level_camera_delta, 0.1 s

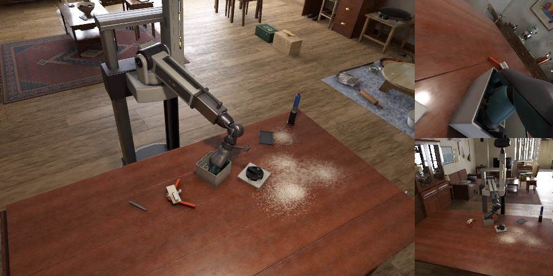R 95 1118 1020, -7 100 6, -62 0 -78, 41, tips 15 20 122, 23 76 123, 7 76 123, -8 31 78, -18 32 71. Base. Camera 1919, 2 66 75, 100 -3 0

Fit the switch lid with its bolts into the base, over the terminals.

R500491500500500500499t500500500i500500500m500501500r500500500l500500501 B500500500
